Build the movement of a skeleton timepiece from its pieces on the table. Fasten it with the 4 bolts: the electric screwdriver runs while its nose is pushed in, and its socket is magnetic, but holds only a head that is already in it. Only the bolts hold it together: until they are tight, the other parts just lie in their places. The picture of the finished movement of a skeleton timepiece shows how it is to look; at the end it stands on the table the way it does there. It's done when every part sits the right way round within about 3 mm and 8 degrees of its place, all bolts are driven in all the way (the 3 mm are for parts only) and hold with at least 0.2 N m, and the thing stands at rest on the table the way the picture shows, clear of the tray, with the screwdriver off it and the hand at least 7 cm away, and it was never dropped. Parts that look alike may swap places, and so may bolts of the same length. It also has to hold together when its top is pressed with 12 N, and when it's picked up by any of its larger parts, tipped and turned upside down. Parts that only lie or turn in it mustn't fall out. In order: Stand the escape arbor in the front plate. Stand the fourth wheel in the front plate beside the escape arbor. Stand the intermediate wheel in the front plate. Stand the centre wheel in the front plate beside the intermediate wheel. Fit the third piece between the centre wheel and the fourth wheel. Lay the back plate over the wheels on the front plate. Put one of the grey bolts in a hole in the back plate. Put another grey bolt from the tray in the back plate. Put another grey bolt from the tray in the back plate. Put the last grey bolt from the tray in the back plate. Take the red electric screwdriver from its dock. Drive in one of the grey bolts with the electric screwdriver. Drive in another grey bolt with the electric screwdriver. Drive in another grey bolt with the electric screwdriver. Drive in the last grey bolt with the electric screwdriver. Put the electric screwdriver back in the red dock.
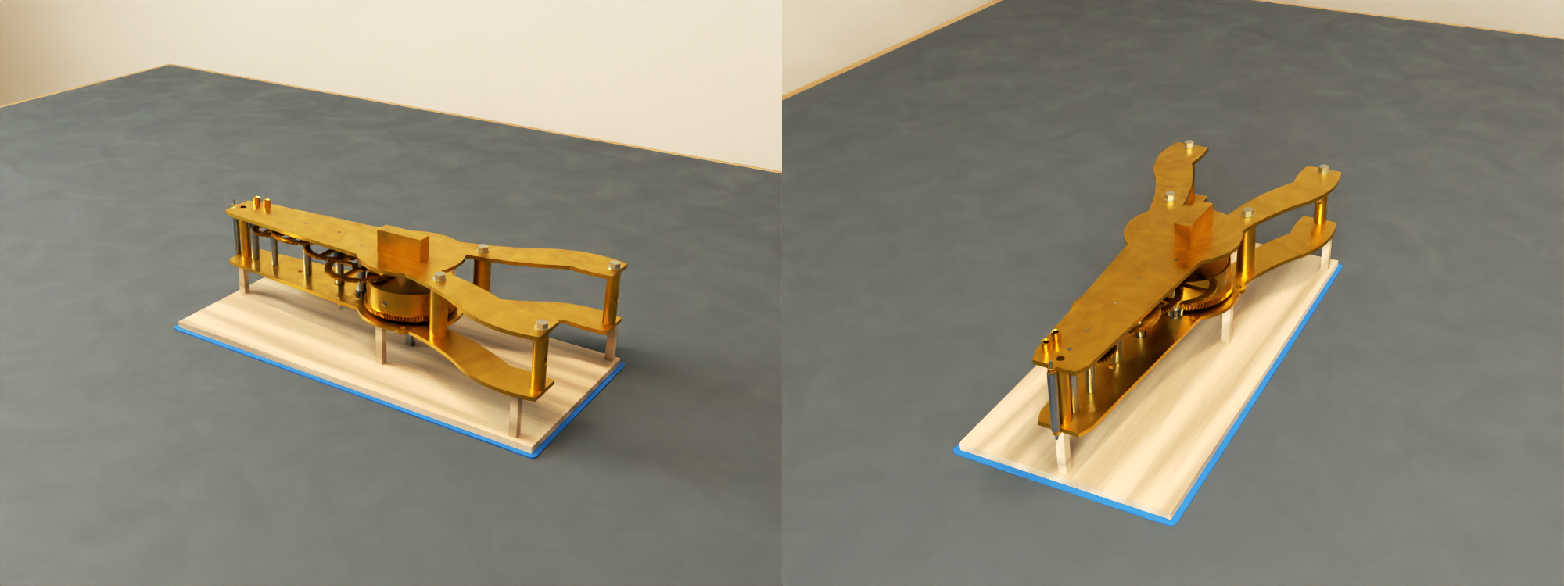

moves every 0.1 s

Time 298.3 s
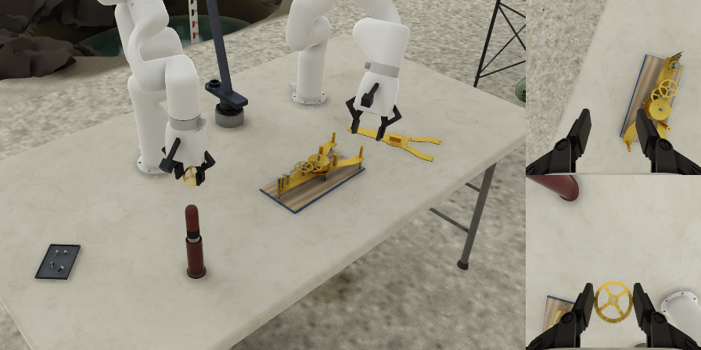C536 R459714537500600500407500537053e409616625 L573700570480590462411500546061e558616691

R539501536501481500500
R539500535500482499500
R540499536499482499500
R541498532495484500500
R544500526488487500500
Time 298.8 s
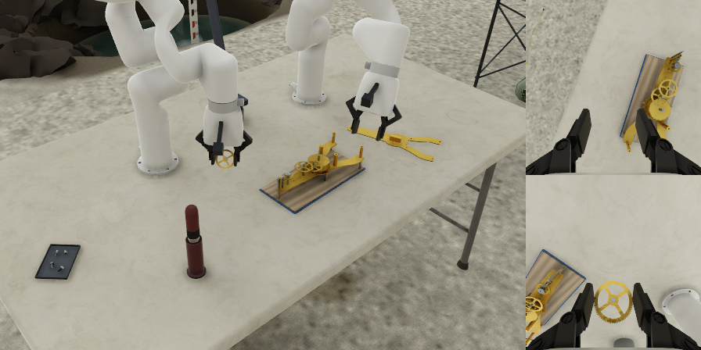C536 R480714557500600496400500504053e404617625 L573700570480590462411500546061e558616691

R547501520482490499500
R550501517476492498500
R551500513473494497500
R552499513472494496500
R551498513472494496500
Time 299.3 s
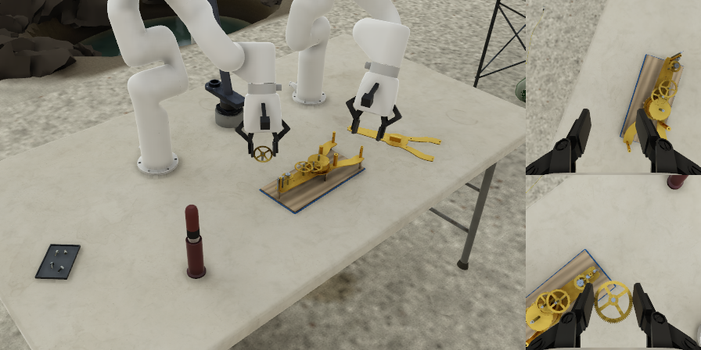C536 R506714566505589455401500490053e413616628 L573700570480590462411500546061e558616691

R549498513472494495500
R544503511476494495500
R533513508483496496500
R520521504490497497500
R509523502
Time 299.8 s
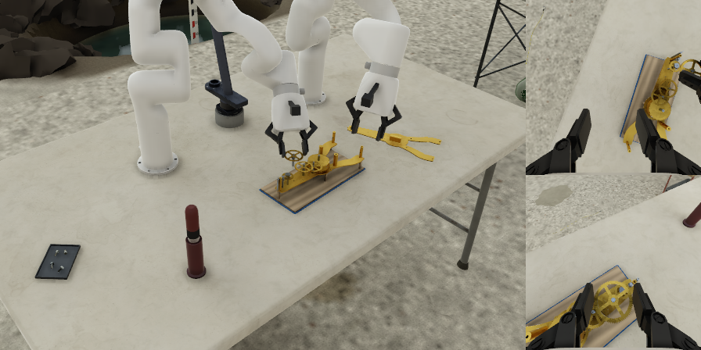C536 R525719571515566426402501482053e432621637 L573700570480590462411500546061e557616691

R502522499
R500516497
R500510497500500500500
hold
hold
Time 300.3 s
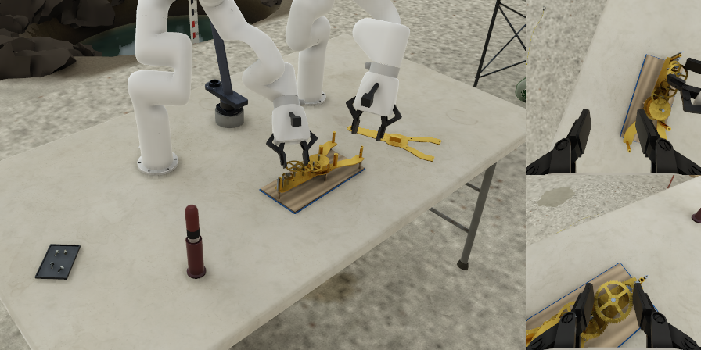C536 R526727571516565426402501481053e437624641 L573700570480590462411500546061e557616691

hold
hold
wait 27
R501502501
R503505501
R504507502500501500500
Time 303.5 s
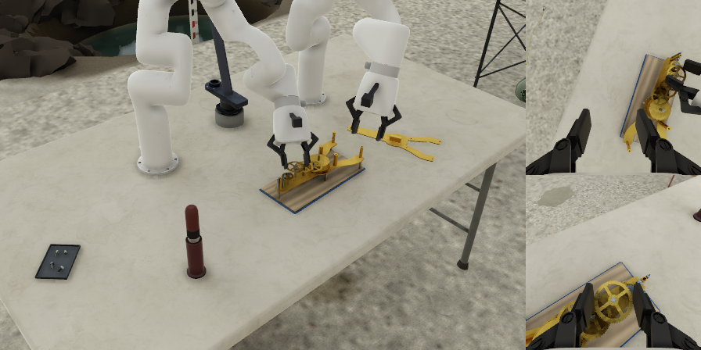C536 R527728571515565426402502481053e438625641 L573700570480590462411500546061e557616691

R502506503
R501504503
R501502501
hold
hold
hold
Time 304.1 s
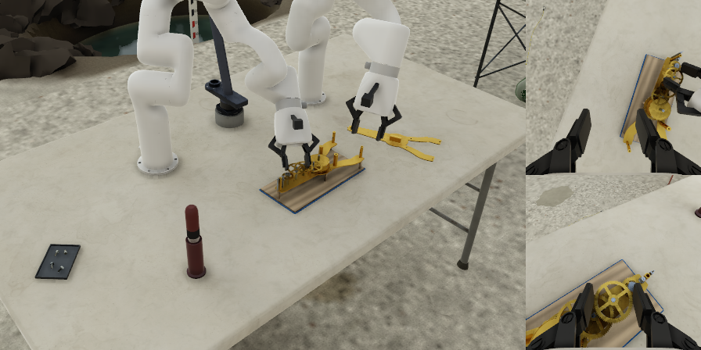C536 R527729572515565426402502482053e440626642 L573700570480590462411500546061e557616691

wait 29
R500500501
hold
hold
hold
hold
hold
hold
hold
hold
R500501500
hold
R500501500
R500501500
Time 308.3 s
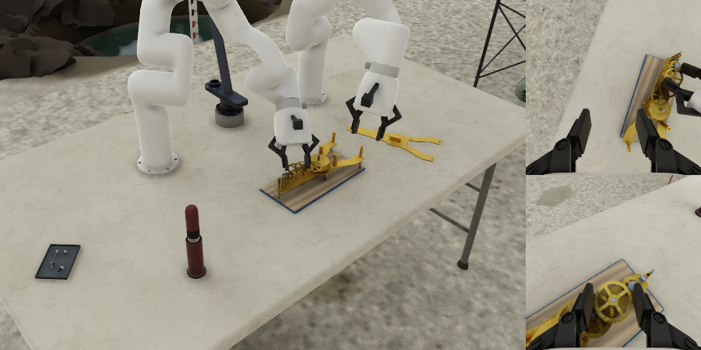C536 R527730572515565426402502482053e440626642 L573700570480590462411500546061e557616691

hold
R500501500
hold
R500501500
hold
hold
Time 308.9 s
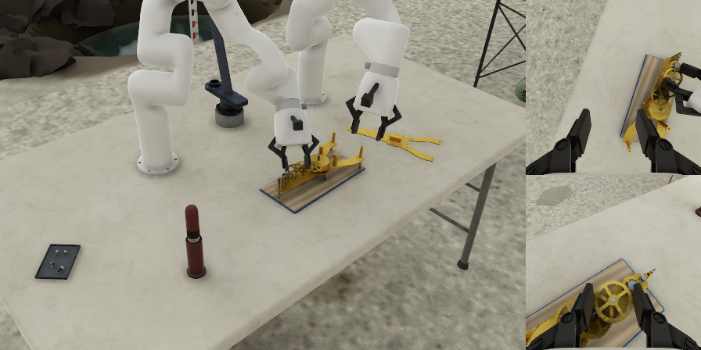C536 R527730572515565426402502482053e441627642 L573700570480590462411500546061e557616691

hold
hold
hold
R500500500500500500514
R500500500500500500508
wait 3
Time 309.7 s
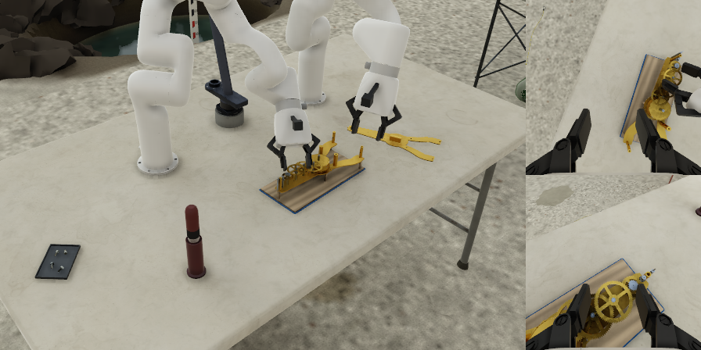C536 R527730572515565426402502482061e441627642 L573700570480590462411500546061e557616691

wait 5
R500497500
R500493500
R500488499
R501484499
R501481499
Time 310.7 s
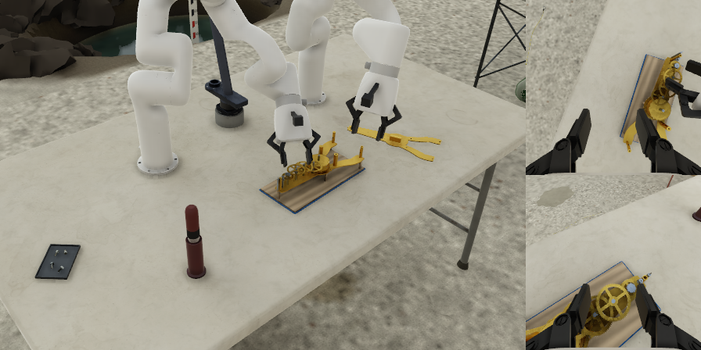C536 R527726572515565426402502482061e438624640 L573700570480590462411500546061e558616691

R500481500
R499486500
R499491500
R500495500
R500498499500500500500
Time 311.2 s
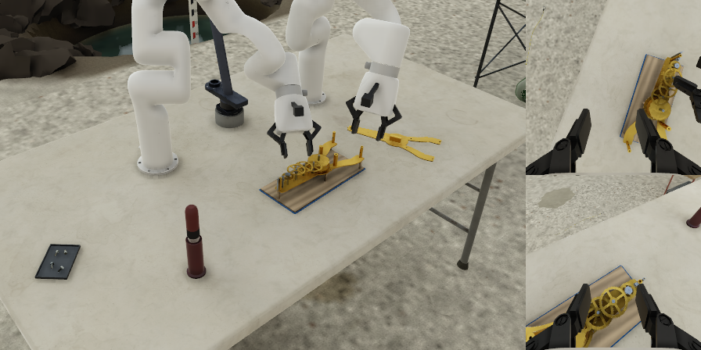C536 R527719572515566426402502482061e433622638 L573700570480590462411500546061e558616691

hold
hold
hold
hold
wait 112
R499500500501502500497 L501501502500498500503
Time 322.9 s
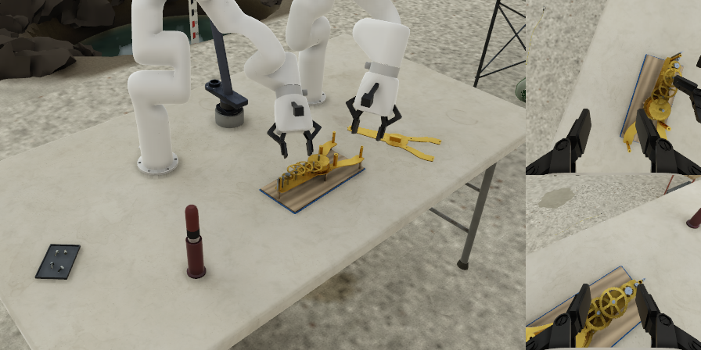C536 R527719572515566426402502481061e433622638 L573700570480590462411500546061e557616691

R498501499503505501500 L504504507501495499500
R496502497506509501492 L509508515503491499496
R493503495510515501500 L514511523504485498500
R491503494513519500486 L518514530505481498490
R491503493514521499500 L519515532505479498500
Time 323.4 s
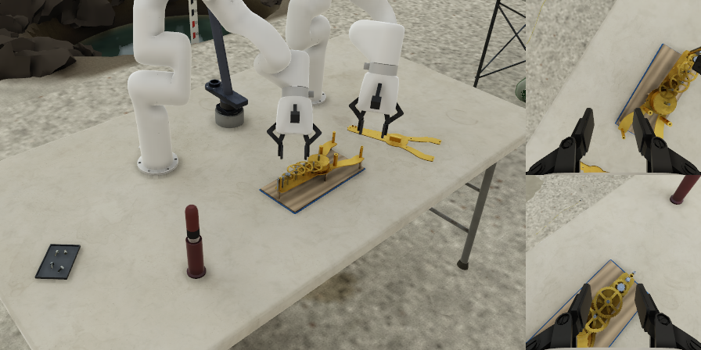C536 R523720570497577436400502507055e437619630 L579706582492593464403500523054e553614696

R491503493514520499482e509493475 L519514532506479499497
R492503493514520498500 L518514532506479499500
R492503492513521497494 L517513530506480500500
R493503494513520495500 L518514529506480500497
R493502492513520494494 L519514529506480500494
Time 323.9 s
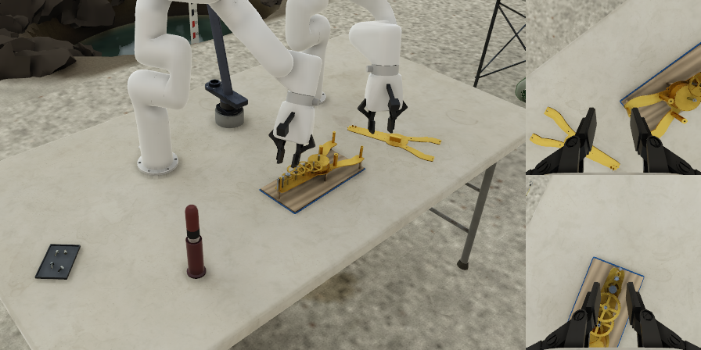C536 R519722566483591462410501544034e441616619 L589713599504596474401500483046e547612701

R493503492512520494500 L517516530506480501500
R494503494511520493495e497496480 L518517532506479502500
R493505494510519492500 L518517531505479502497
R494508494508514494500 L517517530505480502494
R497513498504507497500 L517516532506480503500
